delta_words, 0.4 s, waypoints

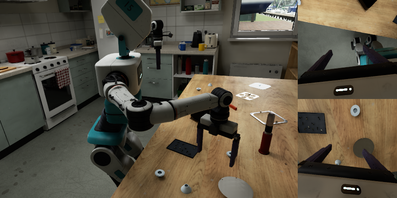R 243 547 674, -1 100 1, 74 1 -68, 128. L 51 329 1374, 0 100 0, -7 0 -100, 128. Base. Camera 650, -2 39 92, 100 5 0

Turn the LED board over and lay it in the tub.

R right 34 down 52 near 87 cw 28 B500500500
